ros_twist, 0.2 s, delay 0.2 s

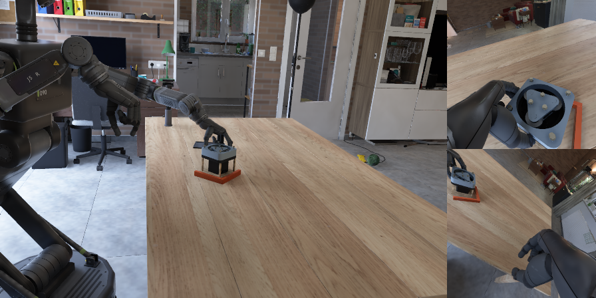R 490 -284 274, 0 0 -100, 94 34 0, 11, tips 15 29 125, 15 66 125, 6 43 74, -10 40 66, -22 39 60. L 646 223 78, 16 -40 -90, -93 -38 0, 72, tips 12 -3 124, 23 -93 125, 6 -88 125, -10 -41 65, -21 -39 58. Base. Camera 894 -1147 536, -15 94 -31, 98 18 5

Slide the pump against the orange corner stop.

right_twist: {linear: {x: 0.000, y: 0.000, z: 0.000}, angular: {x: 0.00, y: 0.00, z: 0.00}}
right_gripper: {position: 0.011}
right_thumb: {thumb_x: 0.000, thumb_y: 0.000, thumb_z: 0.000}
right_index: {index_x: 0.000, index_y: 0.000, index_z: 0.000}
right_middle: {middle_x: 0.000, middle_y: 0.000, middle_z: 0.000}
right_ring: {ring_x: 0.000, ring_y: 0.000, ring_z: 0.000}
right_little: {little_x: 0.000, little_y: 0.000, little_z: 0.000}
left_twist: {linear: {x: 0.000, y: 0.000, z: 0.000}, angular: {x: 0.00, y: 0.00, z: 0.00}}
left_gripper: {position: 0.057}
left_thumb: {thumb_x: 0.000, thumb_y: 0.000, thumb_z: 0.000}
left_index: {index_x: 0.000, index_y: 0.000, index_z: 0.000}
left_middle: {middle_x: 0.000, middle_y: 0.000, middle_z: 0.000}
left_ring: {ring_x: 0.000, ring_y: 0.000, ring_z: 0.000}
left_little: {little_x: 0.000, little_y: 0.000, little_z: 0.000}
cmd_vel: {linear: {x: 0.000, y: 0.000}, angular: {z: 0.00}}
